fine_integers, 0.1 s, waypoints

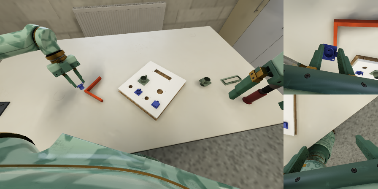R 370 -241 287, 0 0 -100, 0 -100 0, 110. L 398 409 110, -19 -31 -93, 88 -48 -2, 31. Base. Head 15 58. Camera 167 18 517, 51 14 -85, 26 -97 0
37001,-24092,28680,31379,21,-6,11000,39795,40876,11007,25143,14944,-4967,3095,0,0,0,2604,10129

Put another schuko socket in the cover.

36984,-24129,28699,31402,23,17,11000,42921,33868,10941,25931,15610,-3169,2769,-1,0,-1,2527,10129
